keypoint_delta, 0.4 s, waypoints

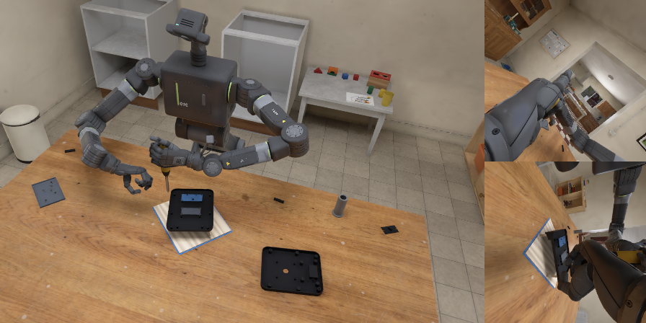R -301 1003 974, 42 77 -48, 83 -12 54, 4, tips 17 33 107, 18 61 108, 7 43 74, -10 40 66, -21 39 60. L -253 782 1013, -75 -12 65, 62 18 76, 0, tips 66 -95 79, 21 -42 78, 5 -39 76, -11 -39 75, -29 -46 74. Base. Camera 1126, 5 65 76, 100 -7 0

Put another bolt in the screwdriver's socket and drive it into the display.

R581495421427547569440549563t500500500i500500500m500500500r500500500l500500500 L585521479480501478484501476t499499501i500500495m500499495r500499496l500500498 B500500500
